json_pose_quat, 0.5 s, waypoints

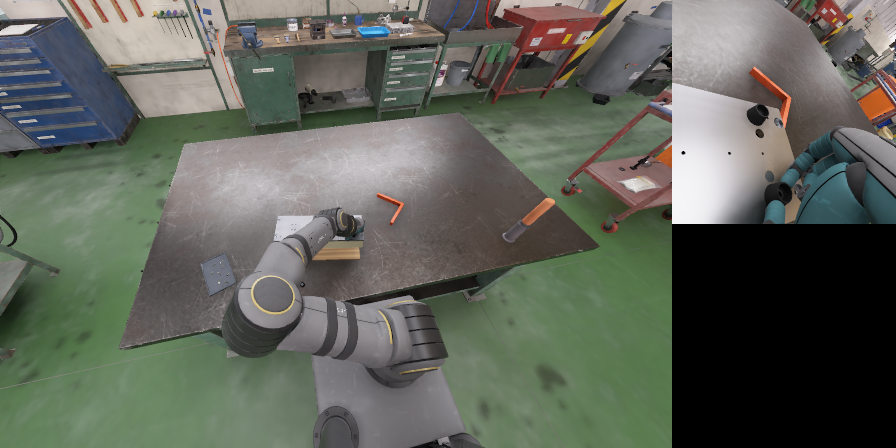R 416 1 905, -1 0 -100, 50 -86 0, 6, tips 14 26 90, 15 52 91, 5 36 58. Base. Camera 11 145 1550, 58 -12 -80, -20 -98 0
{"arm": {"position": [0.416, 0.001, 0.905], "rotation": [0.001, -0.965, -0.261, 0.004], "gripper": 0.006, "thumb": [0.014, 0.026, 0.090], "index": [0.015, 0.052, 0.091], "middle": [0.005, 0.036, 0.058]}, "base": [0.000, 0.000, 0.000]}

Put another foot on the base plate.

{"arm": {"gripper": 0.012, "thumb": [0.014, 0.022, 0.090], "index": [0.015, 0.057, 0.091], "middle": [0.005, 0.036, 0.060]}}
